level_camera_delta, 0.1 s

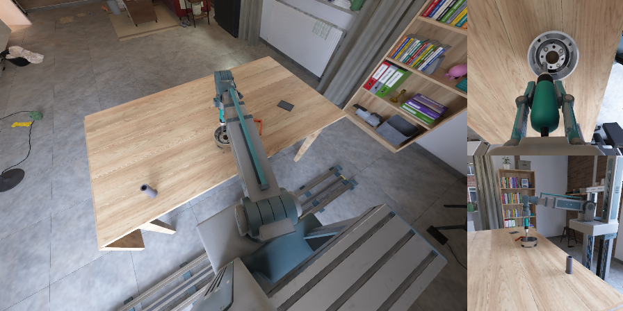R -61 634 643, -7 100 2, 39 5 -92, 34. Base. Camera 844, 0 85 52, 100 0 0

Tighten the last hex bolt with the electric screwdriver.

R497506502501500501466
